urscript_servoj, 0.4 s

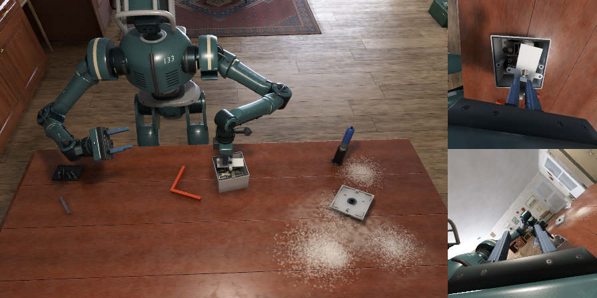R joints 40 47 -41 105 -22 49 -48, 439 -71 315, -1 96 26, 81 16 -56, 50. L joints 60 59 -56 117 -101 102 143, 409 262 137, 4 -1 -100, 100 1 4, 11. Torso joints 340. Base. Camera 1178 235 1121, -64 2 -77, 4 100 -1
servoj([0.6967, 0.8159, -0.7091, 1.8282, -0.3796, 0.8499, -0.8416]) # right
rq_move(140) # right
servoj([1.0454, 1.0229, -0.9733, 2.0417, -1.7711, 1.7791, 2.4930]) # left
rq_move(229) # left
set_torso([0.340])
set_base([0.000, 0.000, 0.0000])

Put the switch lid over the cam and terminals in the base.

servoj([0.6992, 0.8162, -0.7088, 1.8293, -0.3794, 0.8487, -0.8395]) # right
servoj([0.9863, 1.0290, -1.0345, 2.0263, -1.8276, 1.7017, 2.6550]) # left
rq_move(255) # left
set_torso([0.339])
